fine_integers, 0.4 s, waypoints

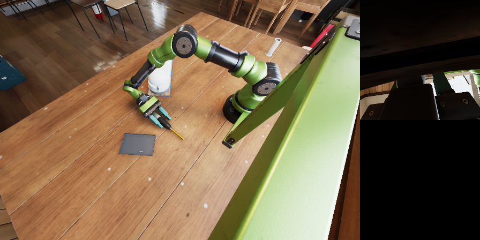R 248 297 18, -89 0 -45, 0 -100 0, 46. Camera 21 450 528, 30 -36 -88, -77 -64 0
24814,29661,1799,26740,-67,-16463,4618

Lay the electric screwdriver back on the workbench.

26737,29907,2549,26964,-54,-16159,4849
